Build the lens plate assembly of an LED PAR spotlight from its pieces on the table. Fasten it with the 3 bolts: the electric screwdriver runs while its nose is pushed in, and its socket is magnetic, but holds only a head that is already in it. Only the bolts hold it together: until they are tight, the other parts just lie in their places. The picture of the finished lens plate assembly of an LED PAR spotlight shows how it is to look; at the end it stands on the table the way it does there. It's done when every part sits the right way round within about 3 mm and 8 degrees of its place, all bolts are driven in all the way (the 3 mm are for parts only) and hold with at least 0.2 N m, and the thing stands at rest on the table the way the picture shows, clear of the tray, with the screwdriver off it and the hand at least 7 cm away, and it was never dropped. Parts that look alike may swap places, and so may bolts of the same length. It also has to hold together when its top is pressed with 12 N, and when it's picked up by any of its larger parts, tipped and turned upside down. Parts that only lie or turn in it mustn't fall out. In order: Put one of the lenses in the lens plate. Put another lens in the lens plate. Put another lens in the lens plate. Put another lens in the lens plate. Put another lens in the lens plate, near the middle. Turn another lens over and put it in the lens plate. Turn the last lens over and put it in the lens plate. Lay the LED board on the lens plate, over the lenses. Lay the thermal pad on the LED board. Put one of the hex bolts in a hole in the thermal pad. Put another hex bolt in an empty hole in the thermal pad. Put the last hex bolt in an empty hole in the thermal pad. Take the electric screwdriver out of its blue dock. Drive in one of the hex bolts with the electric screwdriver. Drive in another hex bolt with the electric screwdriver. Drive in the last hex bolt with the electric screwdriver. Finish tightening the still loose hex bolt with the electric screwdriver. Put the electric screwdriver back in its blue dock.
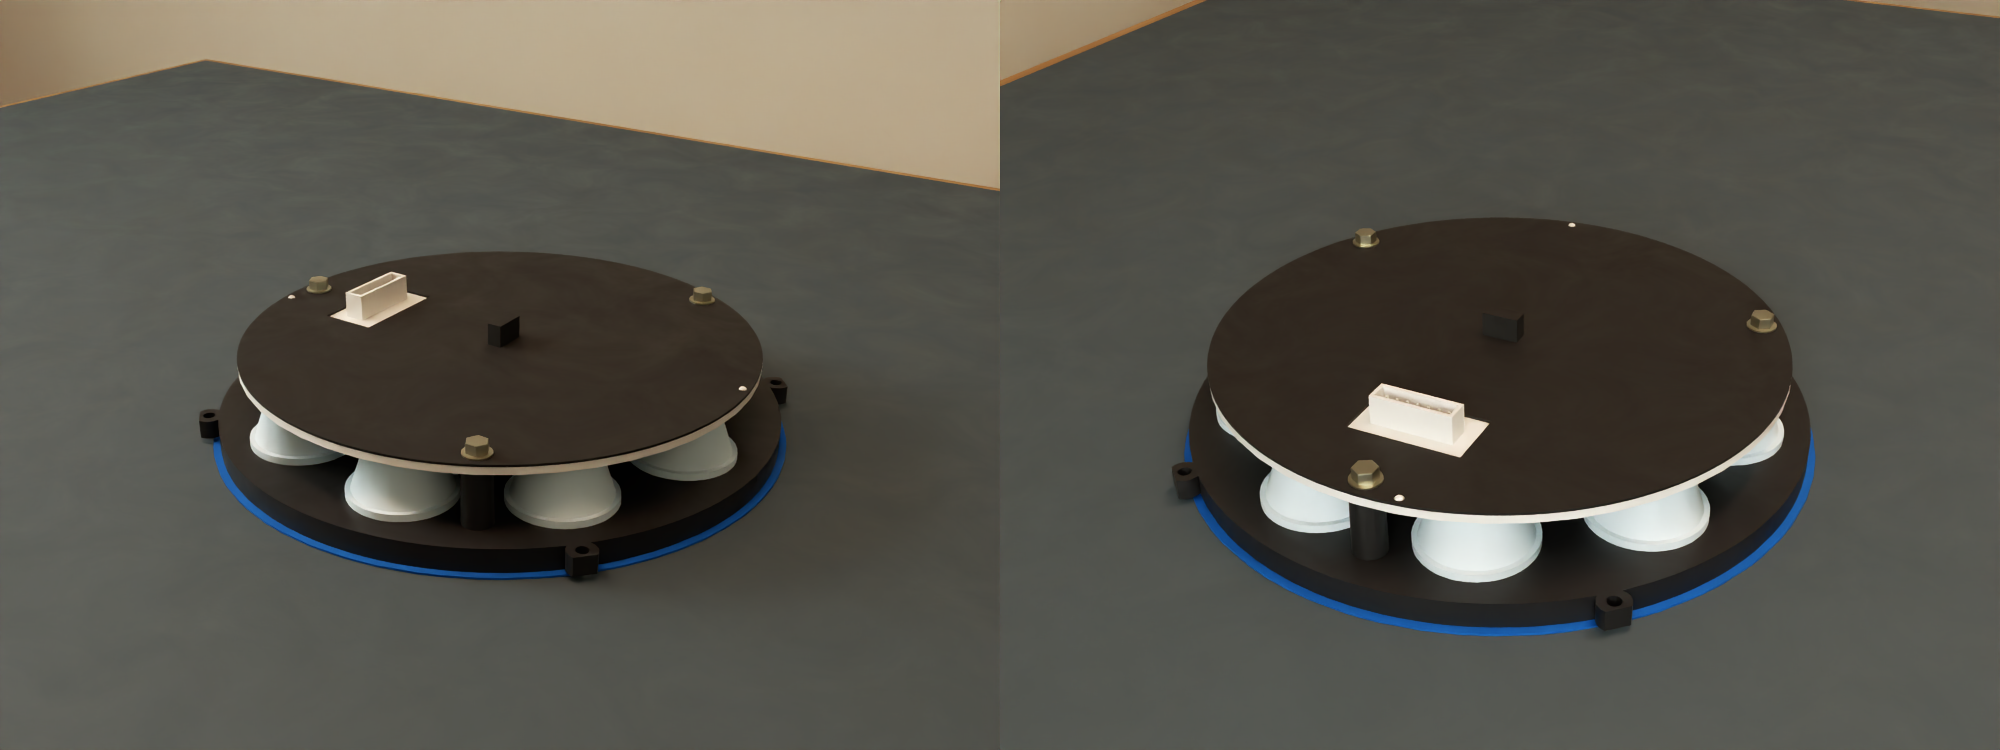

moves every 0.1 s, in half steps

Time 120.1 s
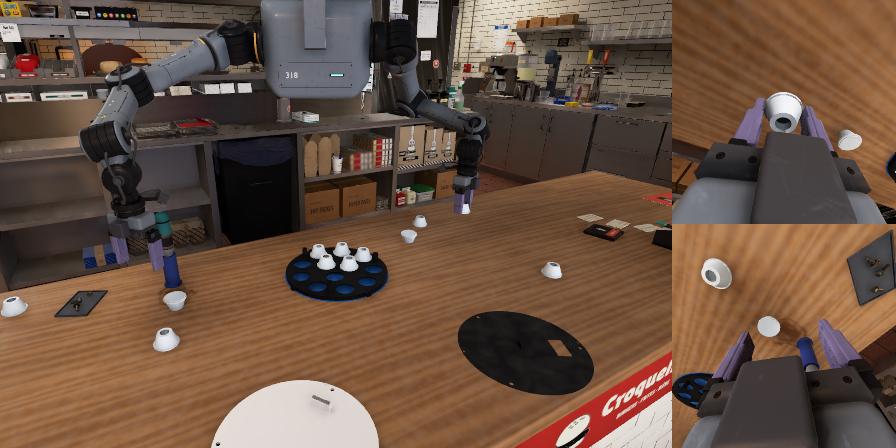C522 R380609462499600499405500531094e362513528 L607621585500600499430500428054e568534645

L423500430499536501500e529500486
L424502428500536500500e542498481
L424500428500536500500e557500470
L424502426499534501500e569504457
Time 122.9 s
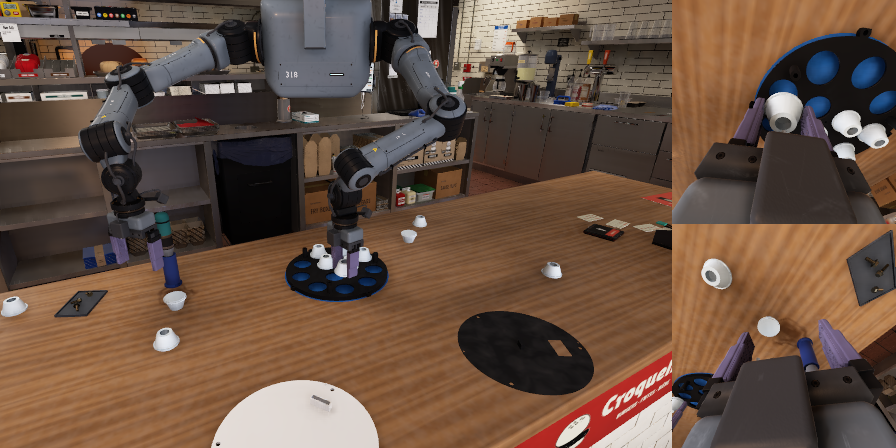C522 R380609462499600499405500531094e362513528 L503627487500600501440499580054e565530511

L500516500
L500504500
hold
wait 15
L500508500499500501500
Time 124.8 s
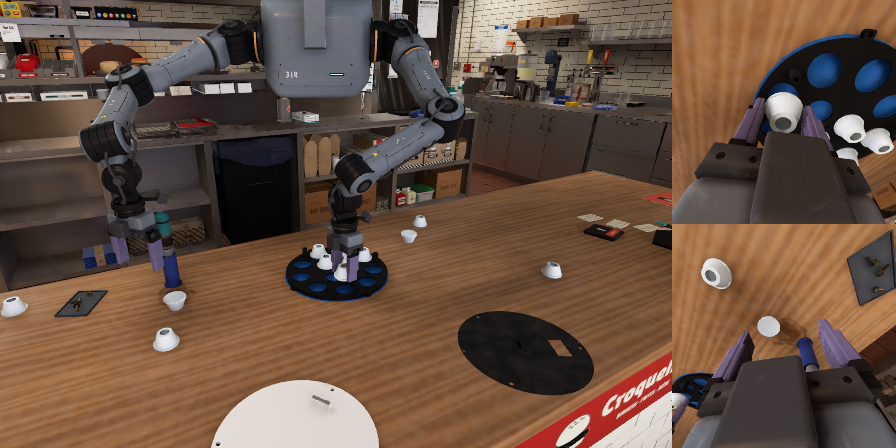C522 R380609462499600499405500531094e362513528 L503629486499600500440500580054e565531512

L501518499495500506500
L501526499492500509500
L501530499491500510500
L499526499493500510500
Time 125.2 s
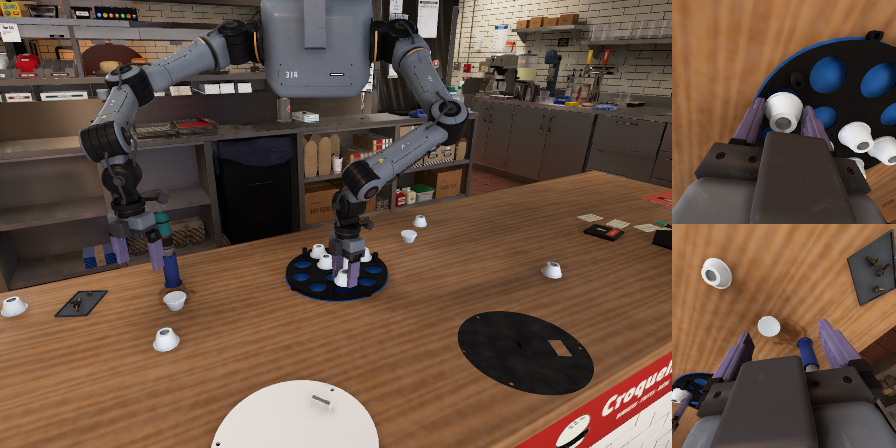C522 R380609462499600499405500531094e362513528 L503635486494600495440500580054e569533515

L499520499496500507500
L499512499497500503500
L500508500
L500508500
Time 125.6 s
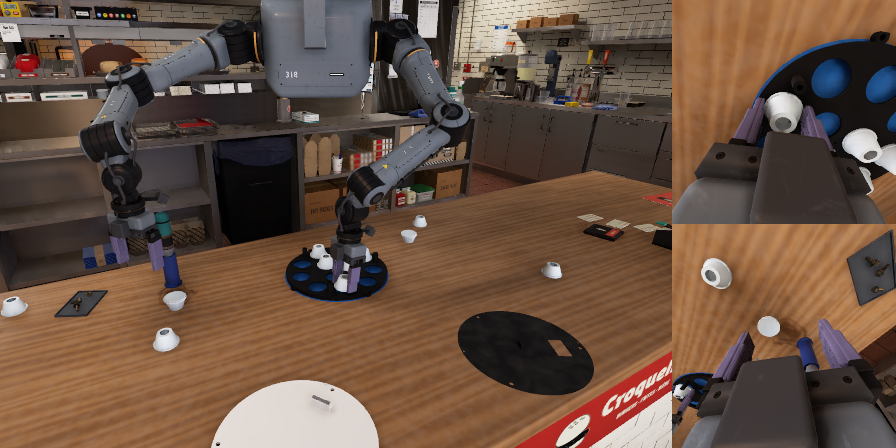C522 R380609462499600499405500531094e362513528 L503638486491599493440500580054e570535517

L501506501
L501504501
L503502503501500499500
hold
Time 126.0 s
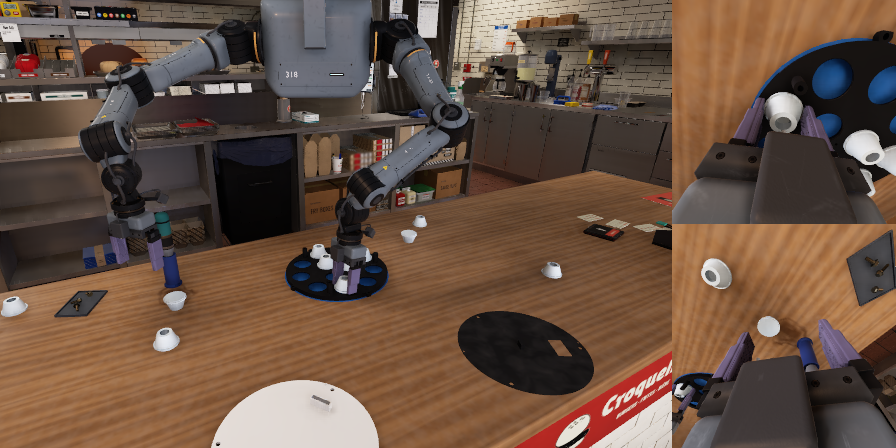C522 R380609462499600499405500531094e362513528 L503639486491599493440500580054e570535517

L504502504501500499500
L504502504503500497500
L503502503504500496500
L501504501505500491500
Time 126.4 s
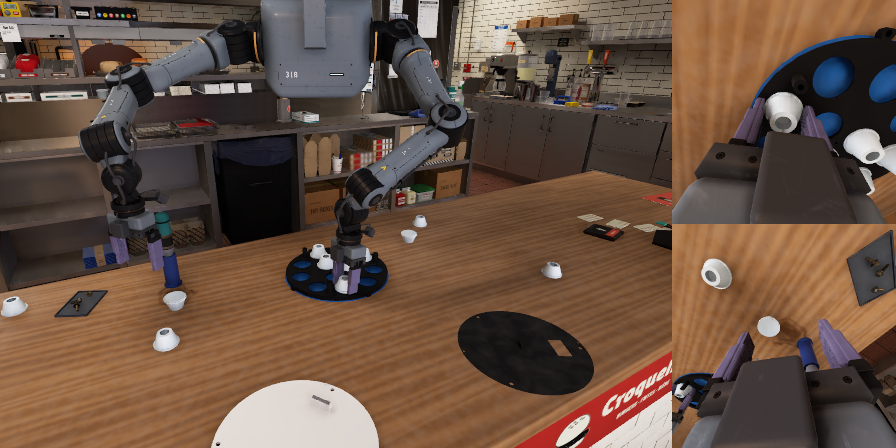C522 R380609462499600499405500531094e362513528 L503639486493600495440500580054e568535516

L501504501507500490500
L501504501505500491500
L501504501503500494514
L501504501500500497508
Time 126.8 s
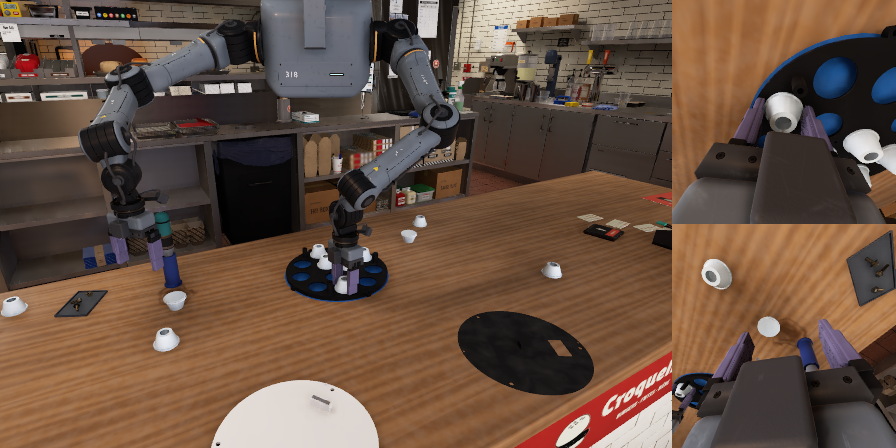C522 R380609462499600499405500531094e362513528 L503639486499600499440500580054e563535515

hold
L501504501500500500500
hold
hold
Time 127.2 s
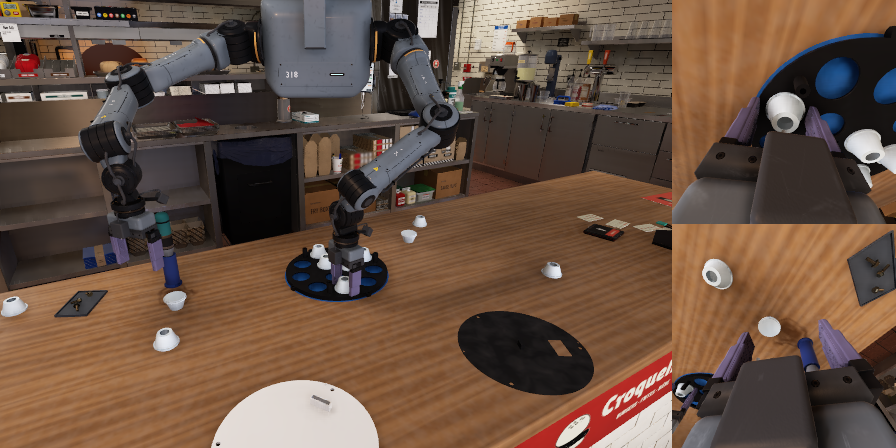C522 R380609462499600499405500531094e362513528 L503639486499600499441500580062e563535514

hold
hold
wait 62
L500502500
L500488500
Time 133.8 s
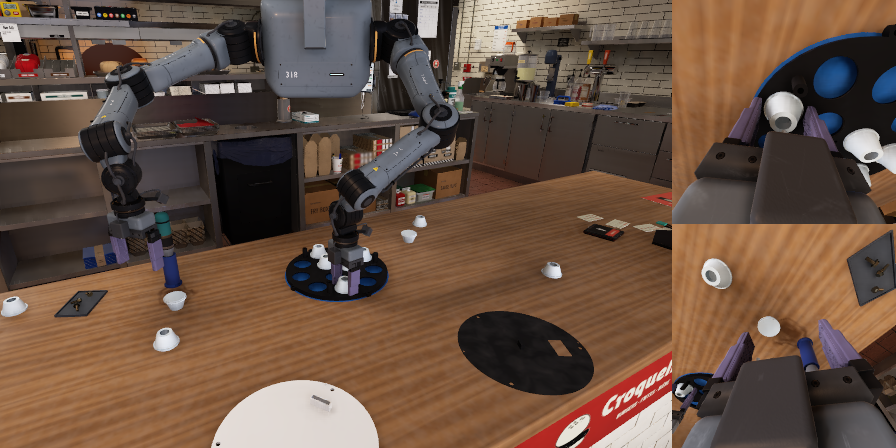C522 R380609462499600499405500531094e362513528 L503639487499600500441500580062e563535514

L499466499e509484490
L504436496
L514414494
L542422487500494500500
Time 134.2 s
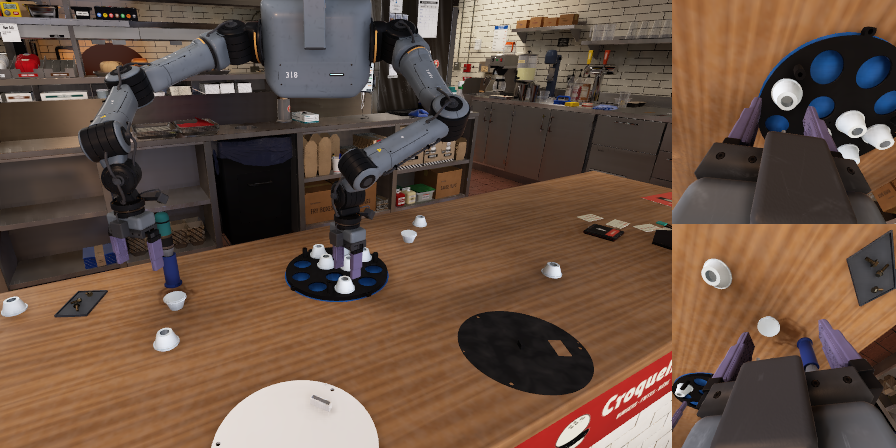C522 R380609462499600499405500531094e362513528 L504627486499600499441500580062e568530512

L570444477501488499500
L589466470503484500500
L595478464501482501500e563470514
L597486464500484500500
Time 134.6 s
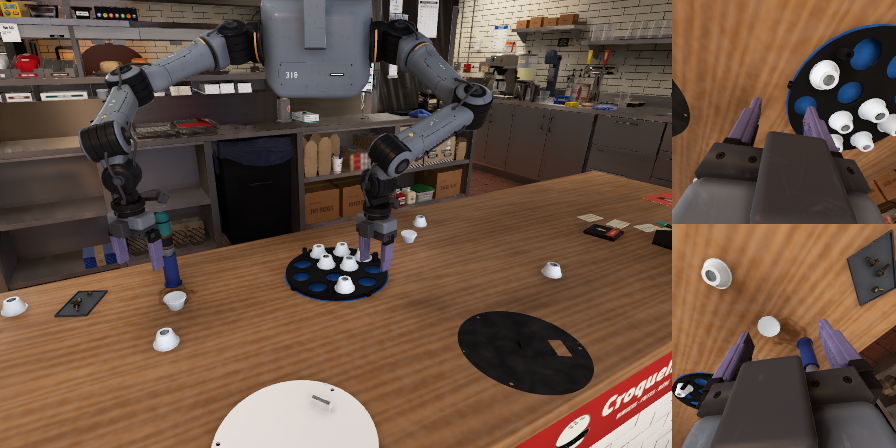C522 R380609462499600499405500531094e362513528 L525617479499600499431500572062e582524514

L595488464501484499500
L592486465500484500500
L592486465500484500500
L597486464500484500500
